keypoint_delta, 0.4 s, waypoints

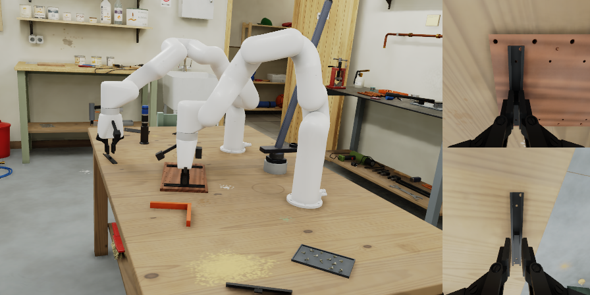R -441 509 1716, 0 100 0, -86 0 -52, 16. L -95 518 1423, 0 100 0, -8 0 100, 7. Camera 560, 2 27 96, 100 -7 0

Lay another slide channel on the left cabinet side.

R500513500 L500499500499501515501501485
